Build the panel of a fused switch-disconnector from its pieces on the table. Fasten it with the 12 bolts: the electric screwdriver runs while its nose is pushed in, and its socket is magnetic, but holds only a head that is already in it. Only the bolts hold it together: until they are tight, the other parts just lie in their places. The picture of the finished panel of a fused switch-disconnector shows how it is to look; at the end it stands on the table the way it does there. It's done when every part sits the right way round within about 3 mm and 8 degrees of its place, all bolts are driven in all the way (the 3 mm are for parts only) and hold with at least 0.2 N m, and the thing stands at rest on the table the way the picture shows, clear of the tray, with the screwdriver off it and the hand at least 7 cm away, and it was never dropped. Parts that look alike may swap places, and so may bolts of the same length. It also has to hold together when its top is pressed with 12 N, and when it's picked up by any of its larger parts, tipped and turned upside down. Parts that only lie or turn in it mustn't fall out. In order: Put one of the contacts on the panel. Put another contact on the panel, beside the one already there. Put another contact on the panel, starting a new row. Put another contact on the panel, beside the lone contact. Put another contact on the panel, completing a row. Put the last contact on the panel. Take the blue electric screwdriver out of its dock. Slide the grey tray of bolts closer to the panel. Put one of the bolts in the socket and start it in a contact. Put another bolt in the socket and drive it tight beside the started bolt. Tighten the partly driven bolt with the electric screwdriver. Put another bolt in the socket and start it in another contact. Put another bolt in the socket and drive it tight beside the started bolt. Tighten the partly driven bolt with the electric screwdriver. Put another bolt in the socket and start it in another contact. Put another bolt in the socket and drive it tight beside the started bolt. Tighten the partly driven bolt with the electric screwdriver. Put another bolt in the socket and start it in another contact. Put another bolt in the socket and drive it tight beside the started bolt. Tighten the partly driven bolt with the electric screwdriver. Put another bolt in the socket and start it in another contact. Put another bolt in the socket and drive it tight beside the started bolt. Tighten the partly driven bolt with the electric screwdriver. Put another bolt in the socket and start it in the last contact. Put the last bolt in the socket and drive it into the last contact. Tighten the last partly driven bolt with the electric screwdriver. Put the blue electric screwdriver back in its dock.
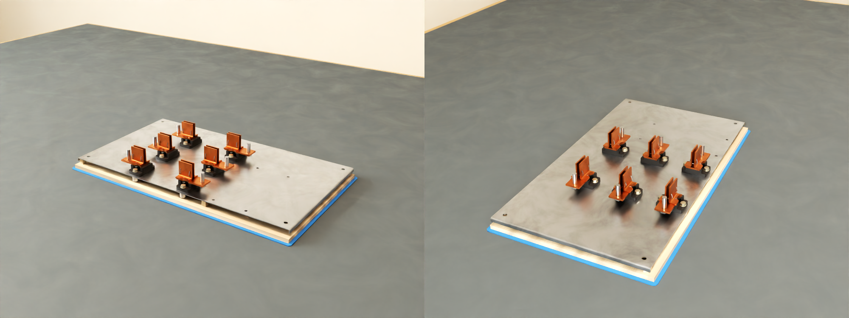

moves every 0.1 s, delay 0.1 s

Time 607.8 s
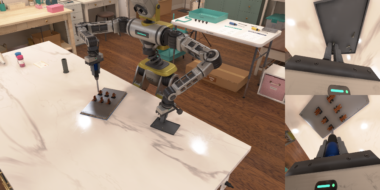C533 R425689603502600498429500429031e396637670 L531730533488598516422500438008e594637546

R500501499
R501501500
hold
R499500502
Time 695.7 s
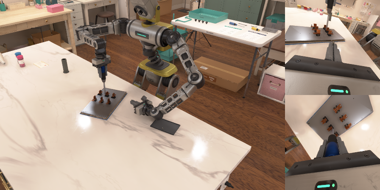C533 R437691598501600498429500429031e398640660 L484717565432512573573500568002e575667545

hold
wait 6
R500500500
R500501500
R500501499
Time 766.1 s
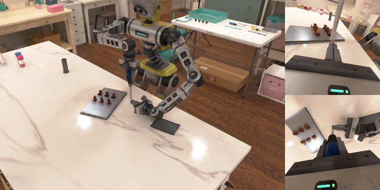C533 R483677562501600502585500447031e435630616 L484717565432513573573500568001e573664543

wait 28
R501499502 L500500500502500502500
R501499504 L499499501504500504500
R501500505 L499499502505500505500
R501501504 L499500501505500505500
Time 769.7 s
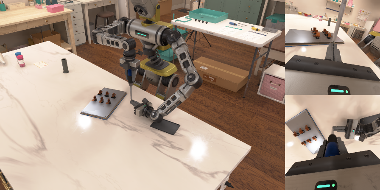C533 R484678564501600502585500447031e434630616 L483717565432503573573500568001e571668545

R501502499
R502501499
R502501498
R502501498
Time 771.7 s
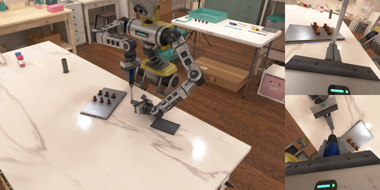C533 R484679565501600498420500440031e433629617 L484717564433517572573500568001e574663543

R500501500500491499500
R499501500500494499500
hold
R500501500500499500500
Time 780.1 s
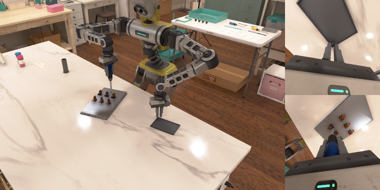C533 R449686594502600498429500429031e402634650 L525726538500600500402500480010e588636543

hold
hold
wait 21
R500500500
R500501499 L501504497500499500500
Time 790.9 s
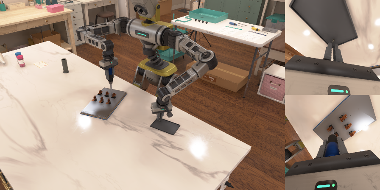C533 R449692594501600498429500430031e402638650 L526727535494595530402500478007e586637542

hold
hold
hold
R500503501
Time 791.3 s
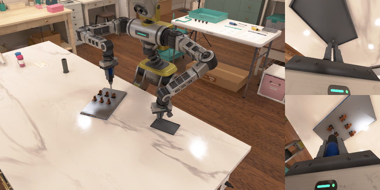C533 R449692594501600498429500429031e402638650 L526727535494595530402500478007e586637542

hold
hold
hold
R501503500
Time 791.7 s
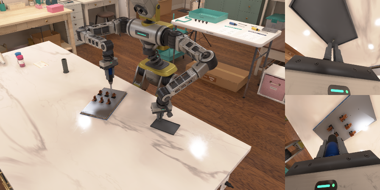C533 R449692594501600498429499429031e402638650 L526727535494595530402500478007e586637542

hold
hold
hold
hold
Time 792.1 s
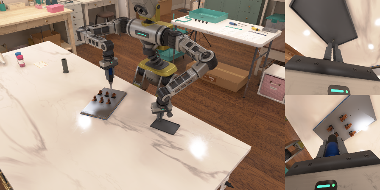C533 R449692594501600498429499429031e402638650 L526727535494595530402500478007e586637542

R500502500
R500501500
R500500500
R501500500
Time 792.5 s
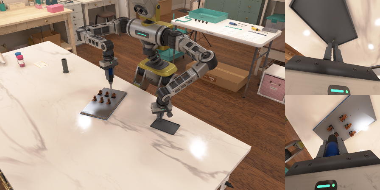C533 R449692594501600498429499429031e402638650 L526727535494595530402500478007e586637542

R501500499
hold
hold
hold
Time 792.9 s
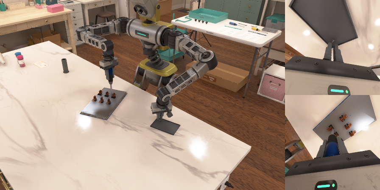C533 R449692594501600499429500430031e402638650 L526727535494595530402500478007e586637542

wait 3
R500500500
hold
hold
R500499500 L500501500
R500494500 L501504500
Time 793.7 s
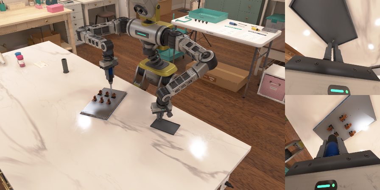C533 R449692594501600499429500429031e402638650 L526727535494595530402500478007e586637542

R500487500 L501507500
R500477500500499500500 L501506500
R504471496500493500500 L500504499
R512467488500481500500 L500502499
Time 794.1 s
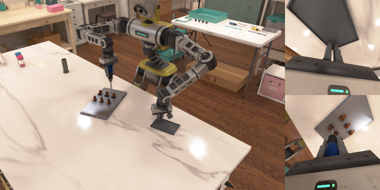C533 R449685594501600498430500428031e402635650 L526729535494595530402500478007e586637542

R519468481500472500500 L500502499
R522474477500466501500 L500502500
R523481476500464501500 L500502500
R525486477500463500500
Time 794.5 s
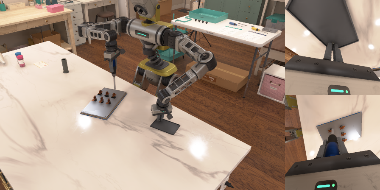C533 R458673586501600499467500406031e407629640 L526730535494595530402500478007e585638541

R526489478500463500500 L500502500500500500503
R524493477500463500500 L500502500500500500503
R523496477500463500500 L500502500500500501490
R523498476500464499500
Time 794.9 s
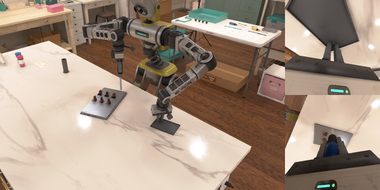C533 R468669576501600501521501402031e418626629 L526730535494595530402500478010e585638541

R524500476499464499500
R524504478499463500500
R522508481500465500500
R517512484500471500500
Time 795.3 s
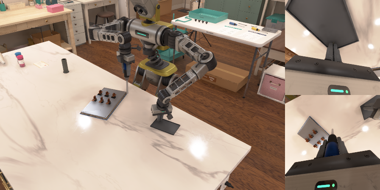C533 R479671567501600502569500427031e429626620 L526730535493595530402500478001e585638542

R512514488500479499500
R506513494500489499500
R501509498
hold
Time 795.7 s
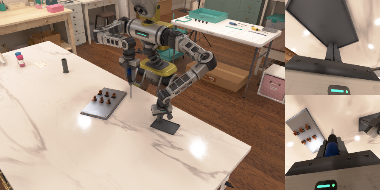C533 R483676563501600502585500447031e436629616 L526730535493595530402500478001e585638542

R500500500
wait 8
L500499501
L499493501
L496487502500504503500
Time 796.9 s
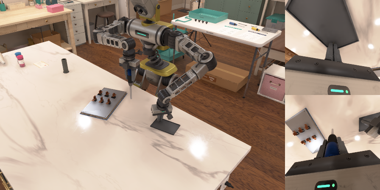C533 R483677562501600502585500447031e436630616 L526730535493595530402500478001e585638542

L492485505501513509500
L487487509501522516500
L483491512502527521500
L481495513502530524500
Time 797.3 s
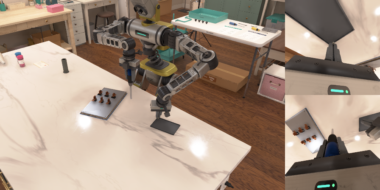C533 R483677562501600502585500447031e436630616 L522724537487594532401487496001e588637543

L481498513500531525500
L481498513499531526500
L481496513498530527500
L481496513496529528500
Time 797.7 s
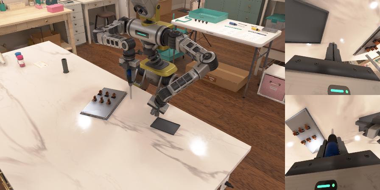C533 R483677562501600502585500447031e436630616 L514723543471586542420454538001e588639543

L481496514495528529500e495504498
L481497514494527529500
L481497513492526530500
R500500500 L481497514492525531500
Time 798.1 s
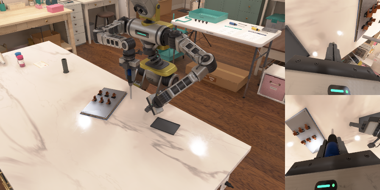C533 R483677562501600502585500447031e436629616 L506721548457574552466433567001e586641542

L481496513491523532500
L481496513489522532500
L481496513488520533500
L482495513488519534500
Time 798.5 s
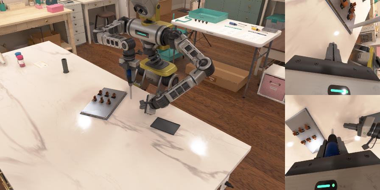C533 R483677562501600502585500447031e435630616 L498720554445559560522442578001e584647542

L483495512487518534500
L484495511488516533500
L483496512489514530500e489516500
L485497512491511523500
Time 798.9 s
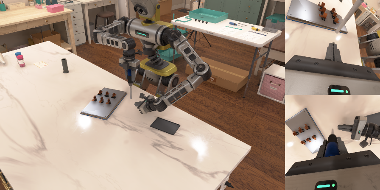C533 R483677562501600502585500447031e435630616 L490717559437541566563478574001e581655543

L488499512495506513500
L492500510
L496500505
hold
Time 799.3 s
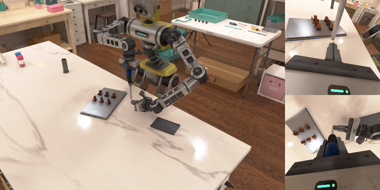C533 R483677562501600502585500447031e436630616 L484717564436533569573499568001e577659543

L500500500
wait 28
R500500502
R501500504
R501501504
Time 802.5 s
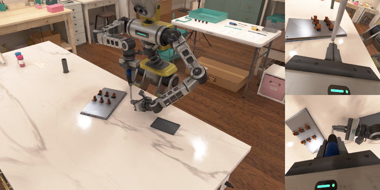C533 R483677563501600502585500447031e435630616 L484717564436533569573499568001e577659543

R502502503
R501502502
R500502501
R500502501
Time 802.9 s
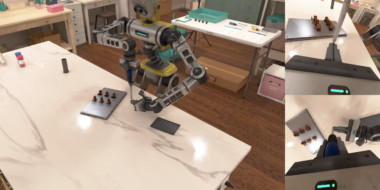C533 R484678564501600502585500447031e435630616 L484717564436533569573499568001e577659543

R501502500
R501501499
R502501498
R502501497
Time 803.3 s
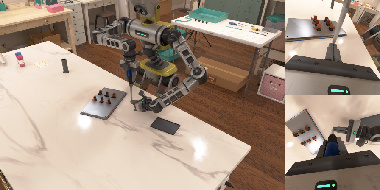C533 R484679564501600502585500447031e435631616 L484717564436533569573499568001e577659543

L500499500499501500500
L500499500497501498500
R500500500499505500500 L501498500494500495500
R499500500499524500500 L501498500493500494500
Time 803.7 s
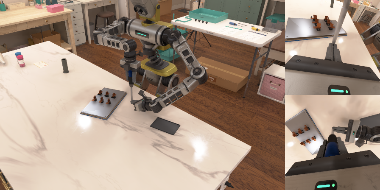C533 R484679563501600503585501447031e436631616 L484717564437536569574500568001e577658542

R499500501499544500500 L501499500494500495500
R499500501499553500500
R500500501499554500500
R500499500500554500500
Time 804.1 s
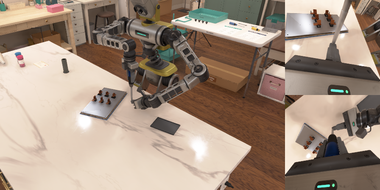C533 R484679564502600502545500411031e434631616 L485717564440546565573500568000e578655542

R500499500500554500500 L500499500
R500499500500554500500
R500500501499554500500
R501500501499554500500
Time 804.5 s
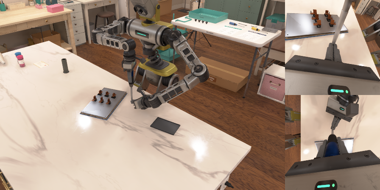C533 R484679564502600500468501405031e434630617 L485717564440545565573500568001e578655542

R501501500500548500500e500503500
hold
R501500499499501500500
R500500499499490500500
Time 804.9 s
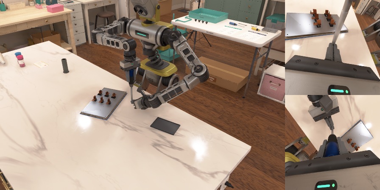C533 R484679564501600499419501442031e434631617 L485717564440546565573500568002e578655542

R500501499499488500500
R500501499499491500500
R500501499499494500500
hold
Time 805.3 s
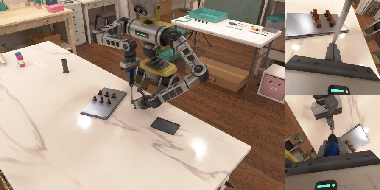C533 R484679564501600499428500431031e434631617 L485717564440546565573500568002e578655542

hold
hold
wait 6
R500500500499499500500
R500497499499497500500
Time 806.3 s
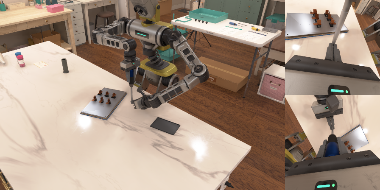C533 R484679564501600499429500429031e434631617 L485717564440546565573500568001e578655542

R500494499499492500500
R500495499499482500500
R500497500500473500500
R500499500500467500500
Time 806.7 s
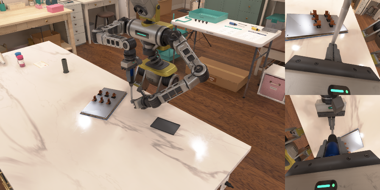C533 R484678564501600499444500417031e434630617 L485716564440545566574500568001e578655542

R500499499500465500500
R499499499500464500500
R499499499500464500500 L500501500
R499499499500464500500
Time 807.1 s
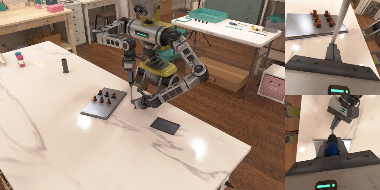C533 R484678563502600500493500400031e434630616 L485717564440545566573500568001e578655542

R500499499500463500500
R500499499500463500500
R499499499500464500500
R498498499501464500500
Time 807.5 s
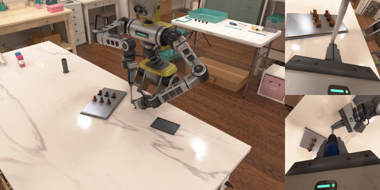C533 R484678563502600500546500411031e435630616 L485717564440545566573500568001e578655542

R499498499501465500500
R499498498500470500500
R499499498499478500500
R499499499500489500500
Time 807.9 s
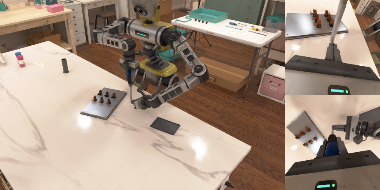C533 R483677562501600502581500442031e436630616 L485717564440545566573500568001e578655542

R500499500
R500499500500500500500
hold
hold
hold
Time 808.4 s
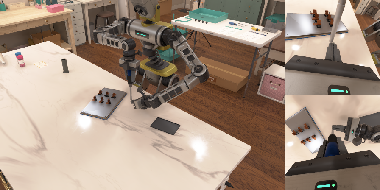C533 R483677562501600502585500447031e436630616 L485717564440545566573500568001e578655542

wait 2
L500500501505500505500
L499501502512500511500
L499501501511500510500
hold
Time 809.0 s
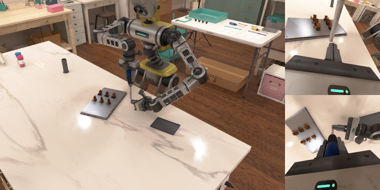C533 R483677562501600502585500447031e436630616 L484717564436532570574500568001e578658543

hold
hold
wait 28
R501499501
R502500503
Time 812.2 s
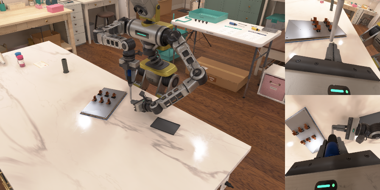C533 R483677562501600502585500447031e436630616 L484717564435530570574500568001e577660543

R502501505
R501502505
R501502504
R501501503
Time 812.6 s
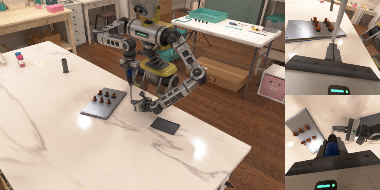C533 R484678564501600502585500447031e435630616 L484717564435530570574500568001e577660543

R500501502
R500501500
R500502499
R502501498
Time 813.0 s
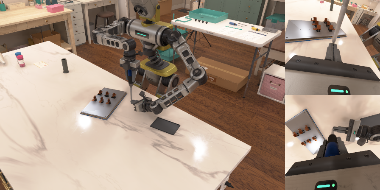C533 R484679564501600502585500447031e434631616 L484717564435530570574500568001e577660543

R502501498
R502500498
R501500498 L500499500500500499500
L501499500497500497500
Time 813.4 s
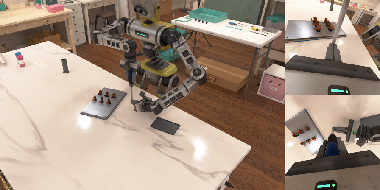C533 R484680564501600502585501447031e435631616 L484717564435530570573500568001e577660543

R500499500499506499500 L501499501494500495500
R499499500499526500500 L500499501493500494500
R499500500499545500500 L500499500494500495500
R500500500498553500500 L500499500497500497500
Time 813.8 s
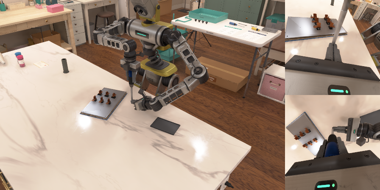C533 R484680564501600503575501434031e436631616 L484717564437539567573500568002e578657542

R500499501498554500500
R500499501499554500500e497503501 L500499501
R500500500499554500500
R500500500499554500500
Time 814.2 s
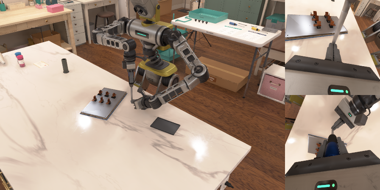C533 R484679564502600500506500400031e434631616 L485716564439543566573500568001e579656542

R500500500499555500500
R500500499499555500500
R500500499499546500500
R500500499499521500500
